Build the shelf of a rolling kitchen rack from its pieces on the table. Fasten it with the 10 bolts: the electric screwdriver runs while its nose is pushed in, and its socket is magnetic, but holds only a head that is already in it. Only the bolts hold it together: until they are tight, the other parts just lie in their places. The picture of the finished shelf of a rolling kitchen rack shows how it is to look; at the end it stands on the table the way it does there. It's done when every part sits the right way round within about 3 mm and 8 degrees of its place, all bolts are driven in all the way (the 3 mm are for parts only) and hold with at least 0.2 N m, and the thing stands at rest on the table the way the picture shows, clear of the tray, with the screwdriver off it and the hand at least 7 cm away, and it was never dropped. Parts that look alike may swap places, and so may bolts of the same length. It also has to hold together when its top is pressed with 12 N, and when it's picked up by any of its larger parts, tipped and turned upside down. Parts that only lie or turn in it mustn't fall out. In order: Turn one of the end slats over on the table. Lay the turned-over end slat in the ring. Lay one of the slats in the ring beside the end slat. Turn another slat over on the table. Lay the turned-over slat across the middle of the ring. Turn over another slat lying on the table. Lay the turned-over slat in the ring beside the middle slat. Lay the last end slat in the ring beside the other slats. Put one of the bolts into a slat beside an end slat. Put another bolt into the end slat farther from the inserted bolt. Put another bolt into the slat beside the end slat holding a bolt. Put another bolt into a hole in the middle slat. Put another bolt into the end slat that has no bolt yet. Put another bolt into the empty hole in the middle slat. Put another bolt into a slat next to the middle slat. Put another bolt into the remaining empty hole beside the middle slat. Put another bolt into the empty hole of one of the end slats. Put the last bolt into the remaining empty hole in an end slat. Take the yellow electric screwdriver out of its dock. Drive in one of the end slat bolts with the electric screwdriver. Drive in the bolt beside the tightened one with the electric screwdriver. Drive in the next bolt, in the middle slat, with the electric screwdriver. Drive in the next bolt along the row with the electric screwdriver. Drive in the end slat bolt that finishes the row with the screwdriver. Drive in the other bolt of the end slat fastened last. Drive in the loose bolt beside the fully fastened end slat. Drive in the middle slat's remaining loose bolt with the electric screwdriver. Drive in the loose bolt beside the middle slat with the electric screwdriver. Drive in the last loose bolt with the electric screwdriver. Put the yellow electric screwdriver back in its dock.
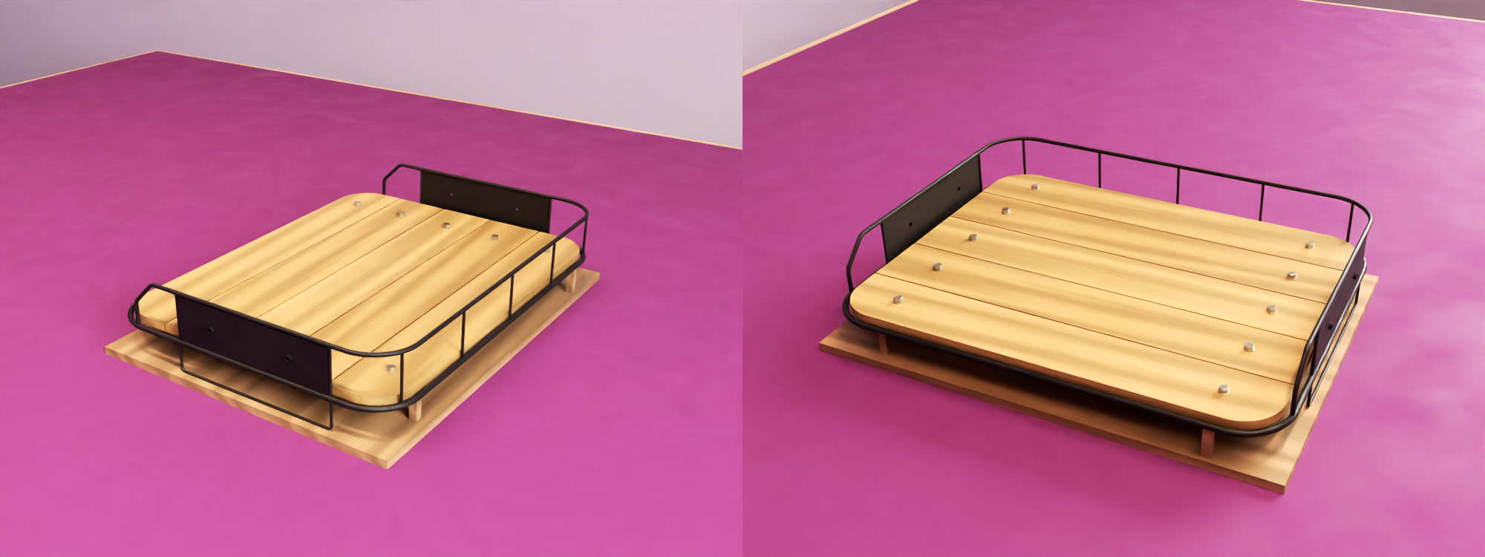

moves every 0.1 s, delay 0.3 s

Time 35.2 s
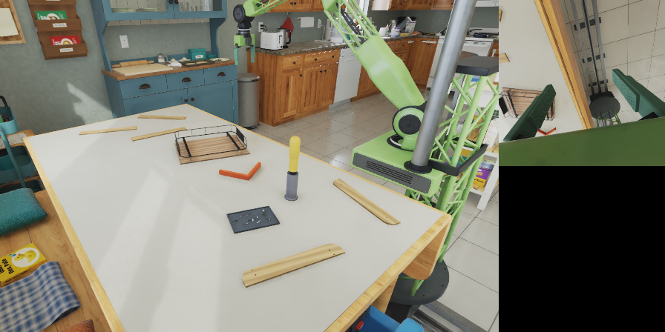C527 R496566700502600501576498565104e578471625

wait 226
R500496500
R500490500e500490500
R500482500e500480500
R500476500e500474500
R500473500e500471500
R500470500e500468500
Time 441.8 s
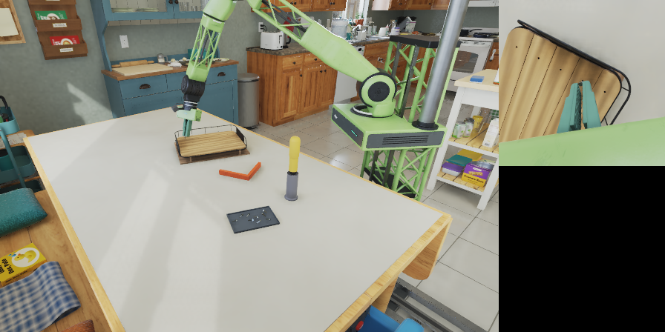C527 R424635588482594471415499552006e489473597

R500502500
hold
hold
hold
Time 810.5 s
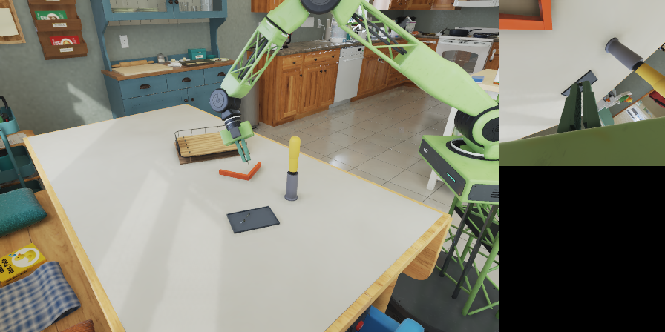C527 R500621497534579449593462504006e554484517

R493504551519504498500
R493504551518505500500
R492505553518505501500
R491504552518505502500
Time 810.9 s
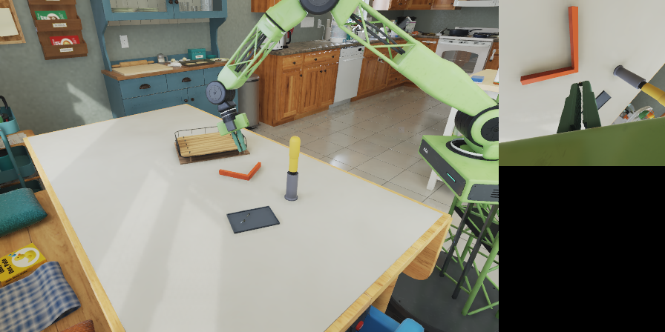C527 R496622524535589472591460486006e555485524

R490505550518505502500
R491506550518505503500
R490505550518505504500
R490505550517506505500
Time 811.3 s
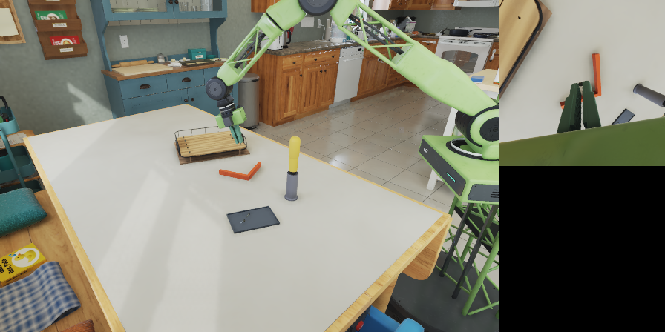C527 R492623543532594490590467471006e555485528

R489505549517506506500
R490506548516506506500
R491507544515505506500
R494513533512504505500
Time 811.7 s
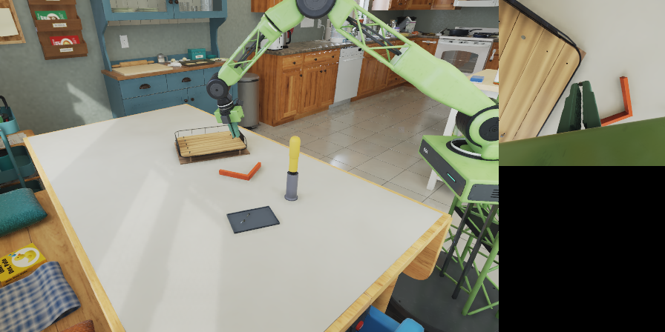C527 R488625565526596512588482456006e555488533

R497518521508502503500
R499517510504501502500
R500512503
R501507499
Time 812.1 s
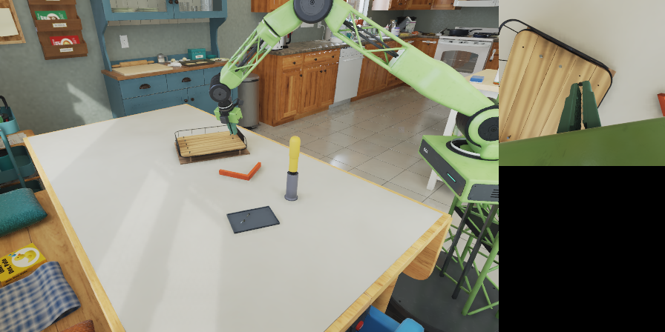C527 R484629582520594528585498448006e554491538

hold
hold
hold
R500501500
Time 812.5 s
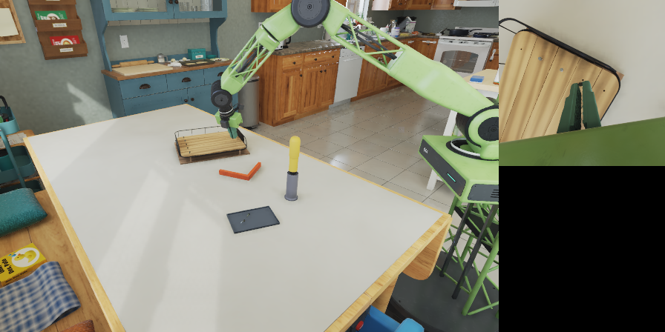C527 R484633583519594530585500447006e553494539

hold
hold
hold
hold
hold
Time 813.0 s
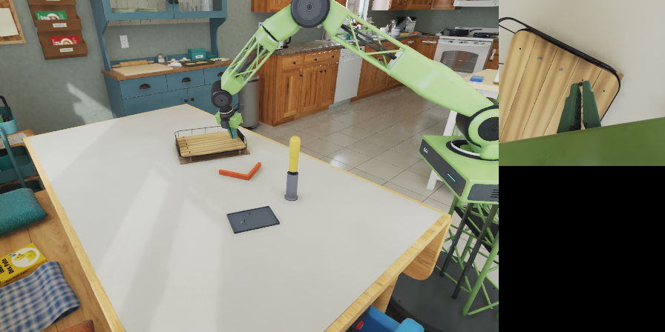C527 R484633583519594530585500447006e552495539

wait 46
R500502500
R500504501
R501506501
R501507501
R500506501
R500505500
R500503500
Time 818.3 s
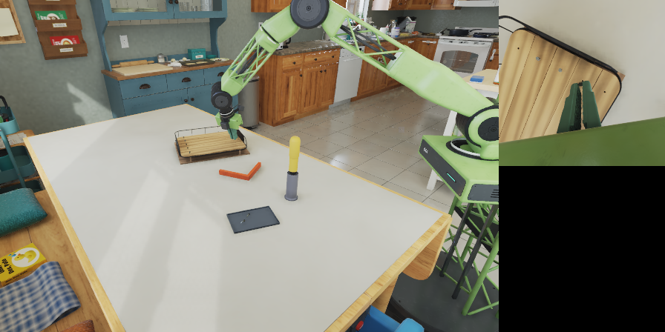C527 R485635584519594530585500447006e552496539

hold
hold
hold
hold
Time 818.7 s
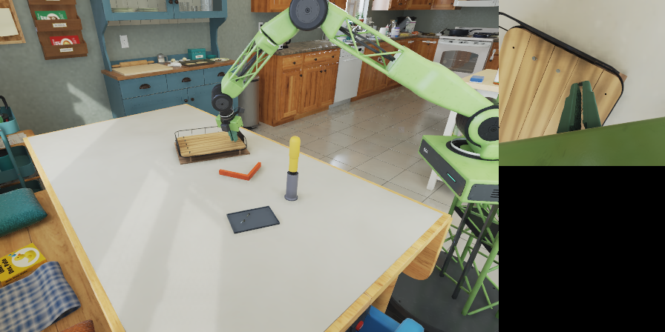C527 R485637584519594530585500447006e551497539

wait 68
R500501500
R500503500
R500505500
R500506500e501507500
R500505500
hold
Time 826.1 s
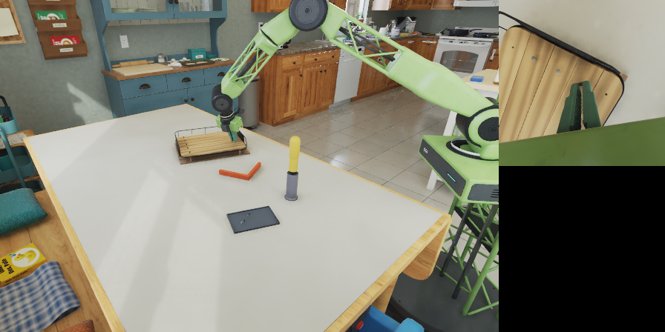C527 R485638584519594530585500447006e551497540

hold
hold
hold
hold
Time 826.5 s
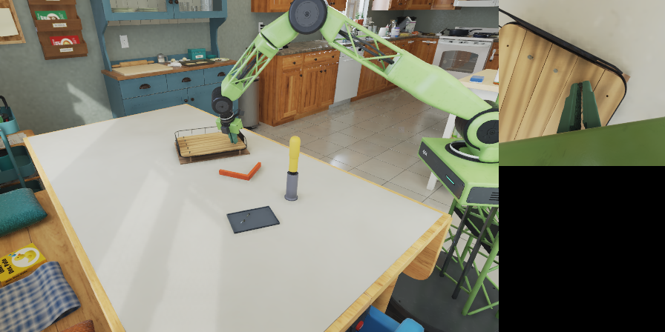C527 R485640584519594530585500448006e551499540

hold
hold
hold
hold
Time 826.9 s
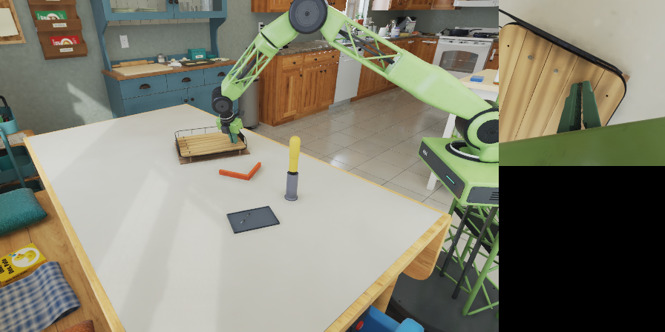C527 R485640584519594530585500448006e551499540

hold
hold
hold
hold
hold
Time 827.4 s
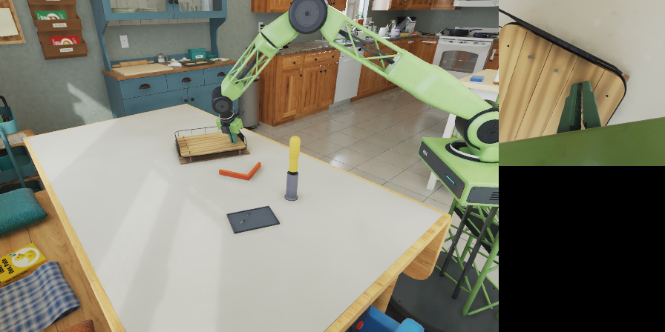C527 R485640584519594530585500448006e551499540

hold
hold
hold
hold
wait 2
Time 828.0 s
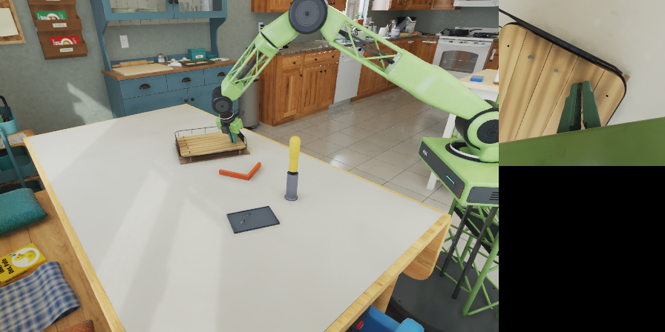C527 R485640584519594530585500448006e551499540

hold
hold
hold
hold
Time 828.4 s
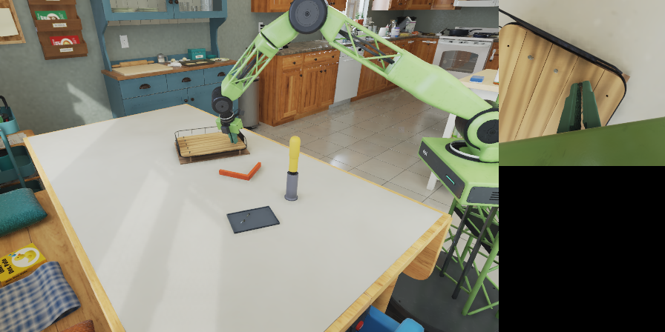C527 R485640584519594530585500448006e551499540

R500500500500500500514
R500500500500500500505
hold
hold
hold
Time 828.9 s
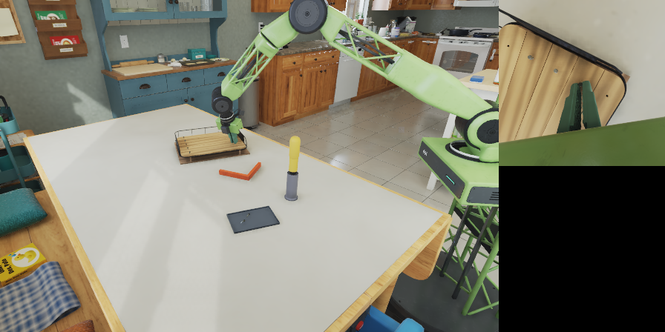C527 R485640584519594530585500448006e551499540

R500499500
R500498500500500500505
R500498500
R500498500
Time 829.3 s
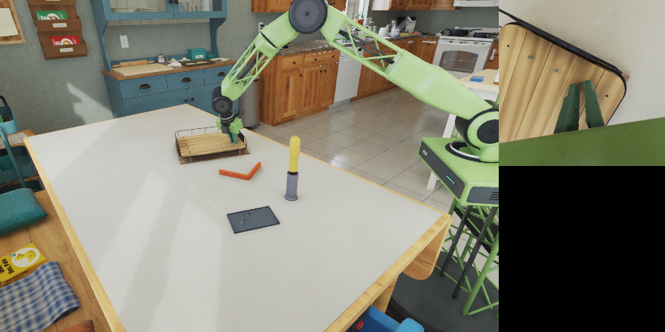C527 R485640584519594530585500448011e551499540

hold
hold
hold
hold
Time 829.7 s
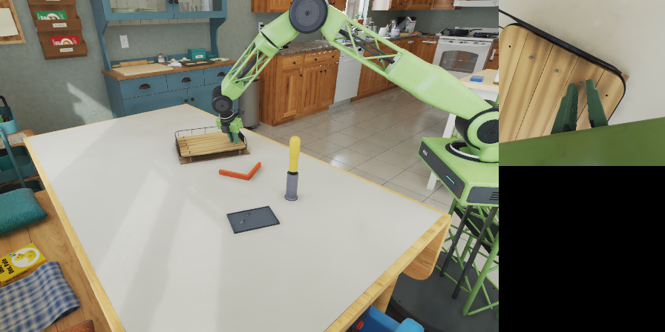C527 R485639584519594530585500448016e551499539

hold
hold
hold
hold
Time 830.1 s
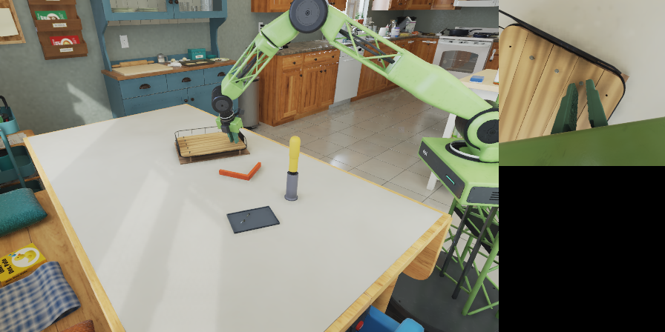C527 R485639584519594530585500448016e551499539

hold
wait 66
R501497500
R501490500
R501481498500499500500
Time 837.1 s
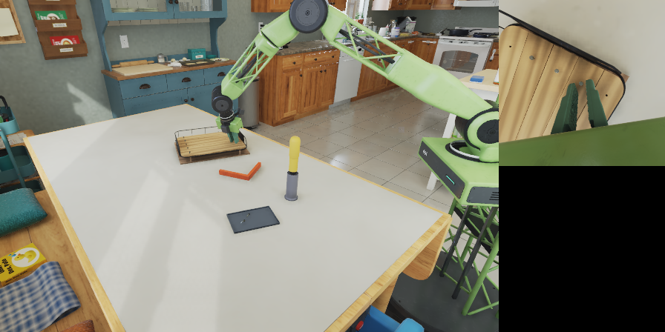C527 R485639584519594530585500448016e551499539

R501473492499497500500
R502472483498494499500
R503478472496490498500
R504489462494487498500
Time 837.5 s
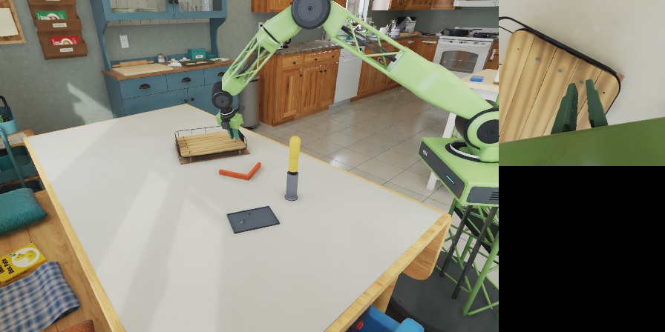C527 R485633583518594530586500449016e553496539

R504494455494485499500
R505496453494484499509
R505496451494484498500
R506496451494484498514
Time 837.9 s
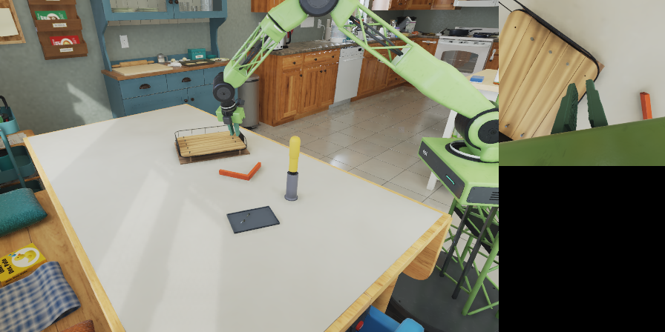C527 R486625570515595527593495463016e557486532

R504497451494484499500
R504497452494484499500
R505499451494483499500
R506499451494483499500
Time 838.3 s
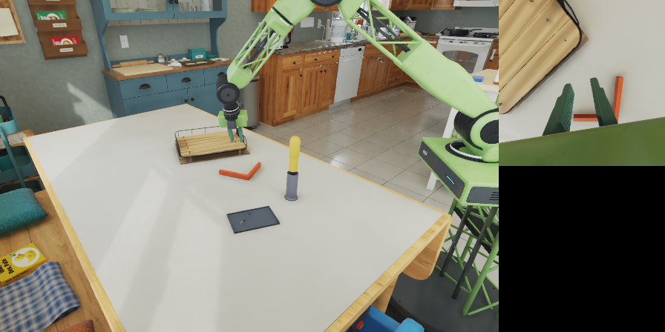C527 R489623548512597522599491488030e559479521

R506499452495484499500
R505500452495484499500
R505500452495483499500
R506500452495483500500
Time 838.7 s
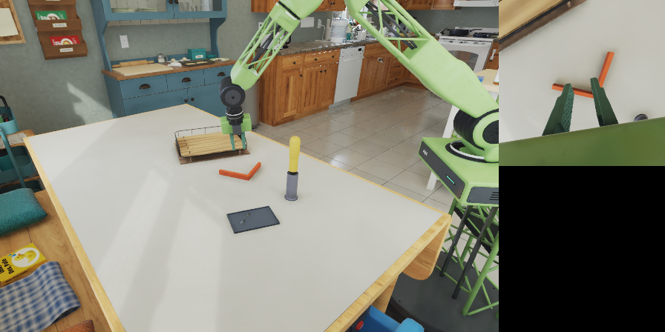C527 R491623525508598516598489517030e562473507

R505501451495484500500
R505502451495484500500
R505505450496483500500
R506507450496483500500
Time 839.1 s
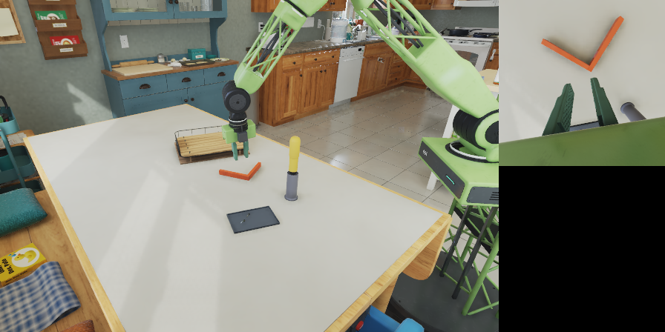C527 R493623506505599512591490539030e563471498

R506509450496484500500
R505511451496485500500
R505514452497484500500
R505518454497485501500
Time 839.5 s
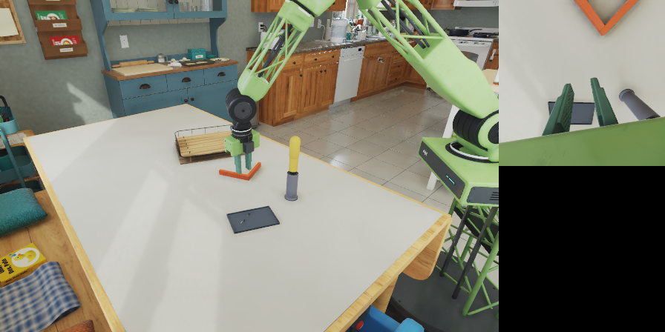C527 R496625484503600507579493561030e564470486

R505521457497486501500
R505524462497488501500
R504525471498491501500
R503523482498494500500
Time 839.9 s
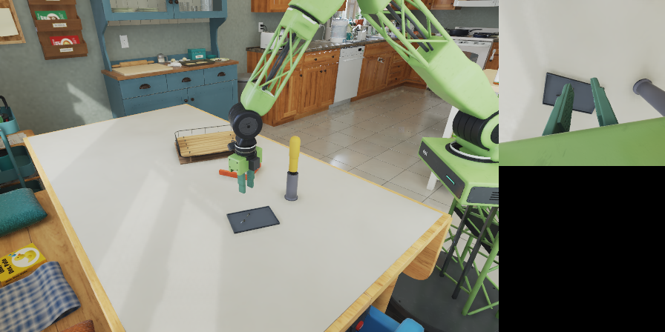C527 R498634461501600503560497580030e562474471

R501516492499497500500
R500510499
hold
R500502501
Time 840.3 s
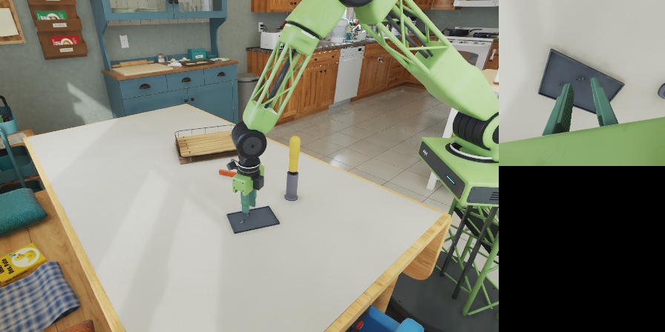C527 R500643453501600501552499585030e560480465

hold
R500500500
hold
hold
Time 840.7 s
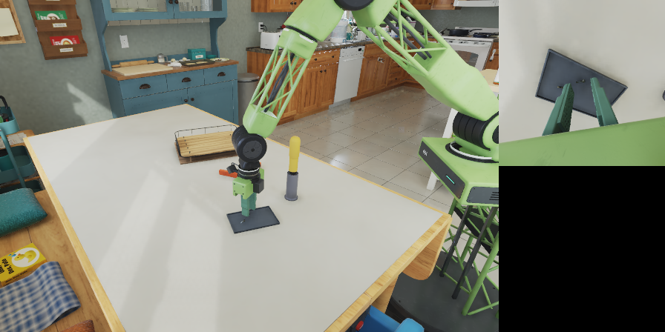C527 R500644453500600501552499585030e558482465

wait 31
R500501500500500500489
R500503499
R499506498
R499507498500501500500
R499508499
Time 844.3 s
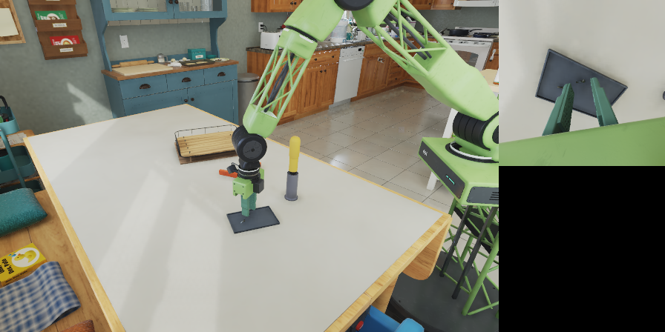C527 R500644453500600501552499585030e558482465

R499507500
R499505502
R499503502
R499502501
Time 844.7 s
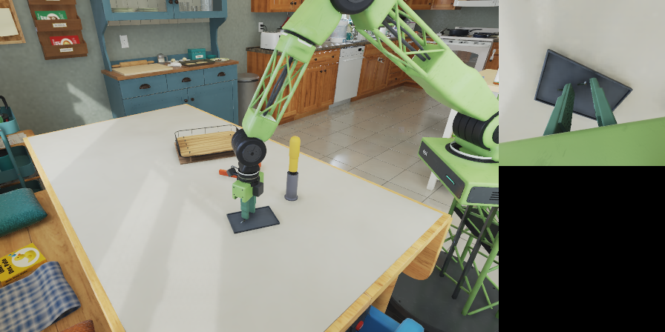C527 R499647452500600501553499585021e557484464

hold
R500501501
R500501501500500500481
hold
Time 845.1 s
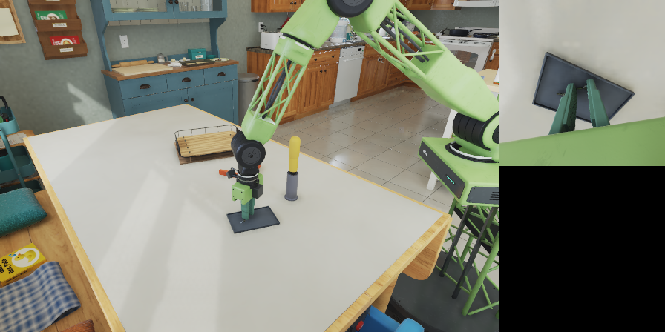C527 R499649453501600501553499585019e556485464

hold
hold
hold
hold
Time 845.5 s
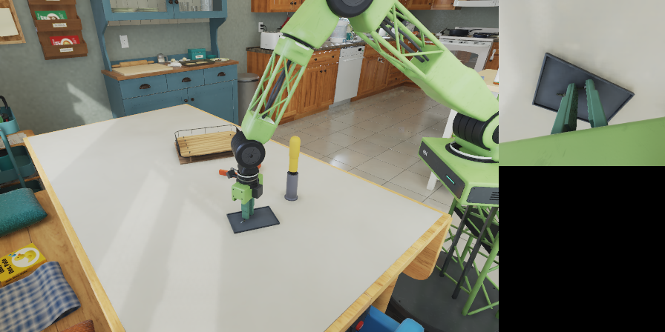C527 R499649453501600501553499585016e556485464

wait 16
R500499500
R500498500
R500497499
R500496499
R501495499500499500500
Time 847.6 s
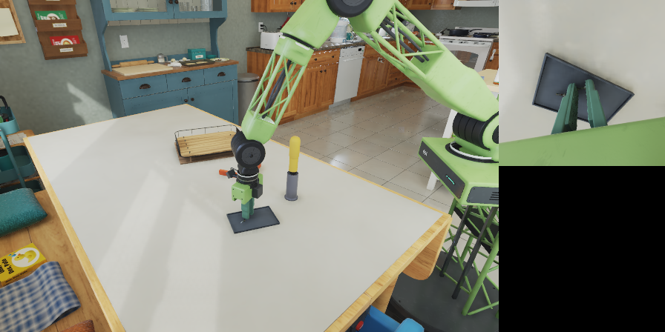C527 R499649453501600501553499585015e556485464

R501494500500497500500
R501494500500493500500
R502496499500488500500
R503498499500484500500
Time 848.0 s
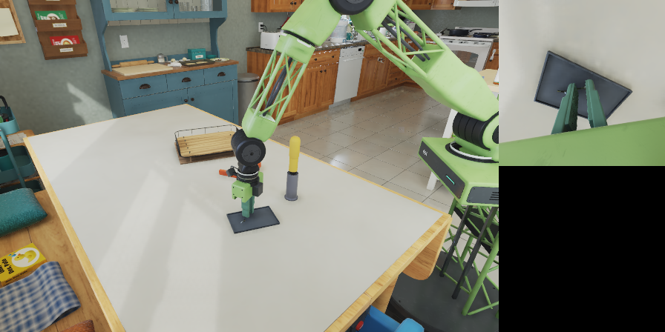C527 R499647452500600501552499586015e557484464

R503500499500482500500
R503500499500482500500
R503501499500482500500
R503501500500482500500
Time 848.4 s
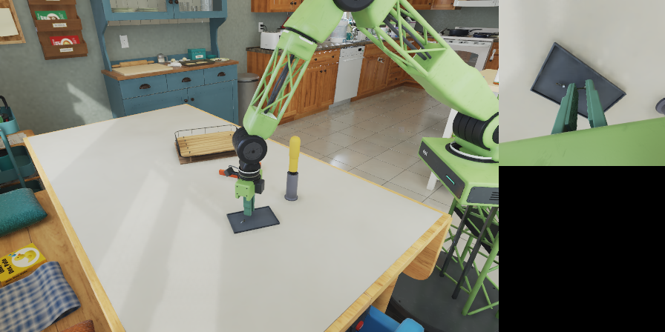C527 R500645452500600501534499594015e558482464

R503501500500482500500
R503500499500482500500
R503500499500483500500
R502501500500486500500
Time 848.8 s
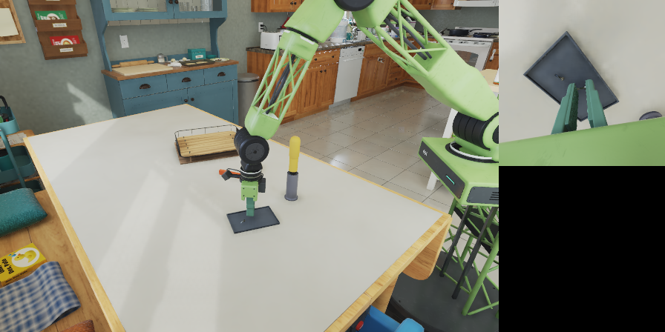C527 R501646452500600501507499600015e558482464

R501501500500490500500
R501500499500495500500
hold
R500500500
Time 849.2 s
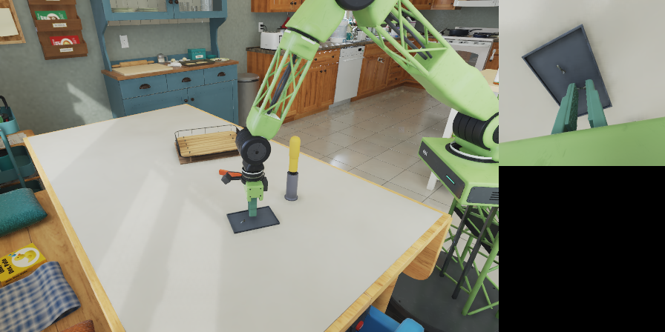C527 R502646452500600501484499599015e558481464

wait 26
R499501500
R498502501
R498504501
R498506501
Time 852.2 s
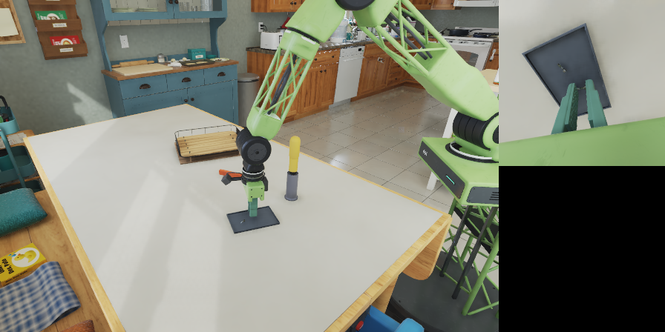C527 R502646452500600501481499598015e558481464

R499507501
R500505500
R500502499500500500514
R500501500500500500505
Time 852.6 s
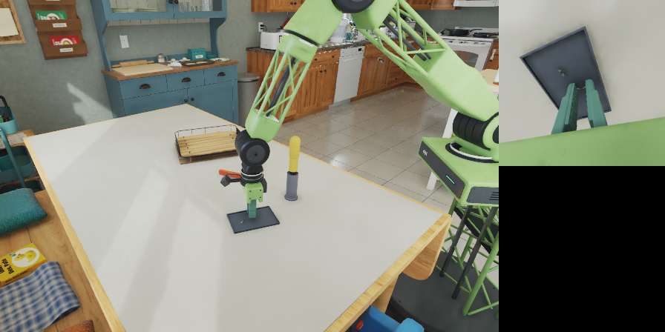C527 R501648452500600501481499598015e557483464

hold
hold
R500500499
R500498500
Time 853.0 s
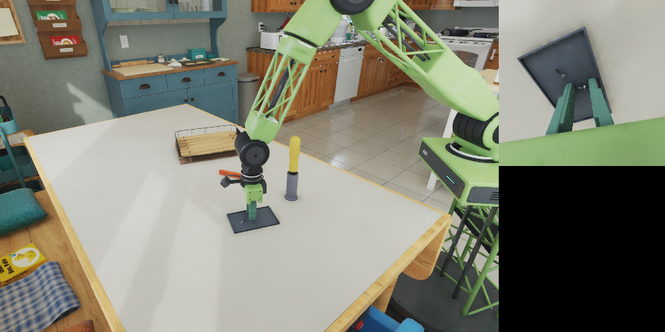C527 R501649452500600501481499598019e557484464

R500495500500500500504
R501491500
R500490500500500500509
R500492501
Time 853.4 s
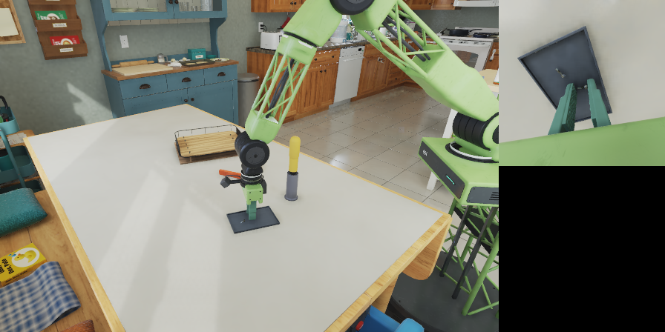C527 R501648452500600501481499598021e557483464

R499496501
R500498500
hold
hold
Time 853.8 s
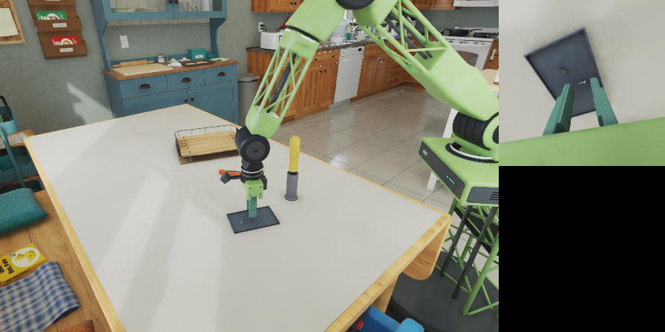C527 R501645452500600501481499598030e559481464

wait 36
R500496500
R500489500500501499500
R500486500499504498500
R501487500498507496500
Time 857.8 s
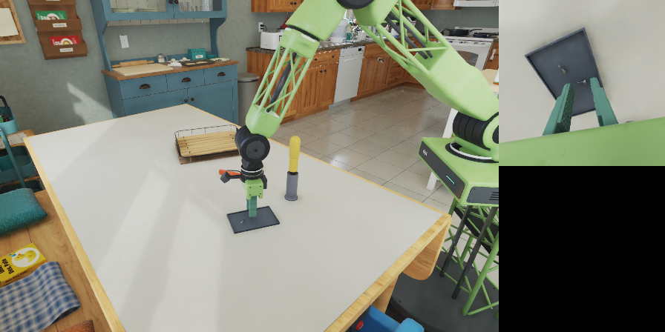C527 R501644452500600501481499598030e559481464

R502492501498511494500
R502496500497514492500
R502500499496515491500
R502501499496515492500
